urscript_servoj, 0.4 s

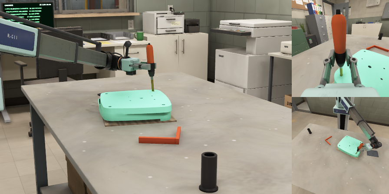R joints -42 75 234 234 -88 -104 -75, 821 401 173, 48 -88 1, -88 -48 0, 29. Torso joints 675. Base. Camera 43 -1250 473, 40 88 -23, 91 -42 -1
servoj([-0.7411, 1.3146, 0.234, 0.234, -1.5354, -1.8085, -1.3090])
rq_move(177)
set_torso([0.675])
set_base([0.000, 0.000, 0.0000])

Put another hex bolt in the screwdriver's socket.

servoj([-0.7434, 1.3191, 0.234, 0.234, -1.5238, -1.8089, -1.3140])
rq_move(255)
